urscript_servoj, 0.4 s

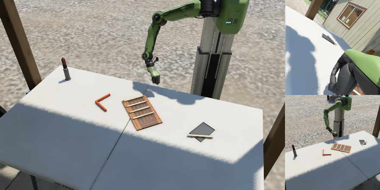R joints -53 59 75 35 39, 195 -483 79, 23 5 -97, 88 42 22, 0, tips 17 39 106, 19 52 108, 7 44 68, -10 41 61. Torso joints 836. Base. Camera 1631 -554 1197, -76 -2 -65, -2 100 -1
servoj([-0.9221, 1.0303, 1.3006, 0.6194, 0.6731])
rq_move(255)
set_thumb([0.017, 0.039, 0.106])
set_index([0.019, 0.052, 0.108])
set_middle([0.007, 0.044, 0.068])
set_ring([-0.010, 0.041, 0.061])
set_torso([0.836])
set_base([0.000, 0.000, 0.0000])

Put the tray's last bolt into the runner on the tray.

servoj([-0.7957, 0.9703, 1.3621, 0.5163, 0.4230])
set_thumb([0.017, 0.041, 0.105])
set_index([0.020, 0.049, 0.106])
set_middle([0.007, 0.044, 0.069])
set_base([0.000, 0.000, -0.0004])
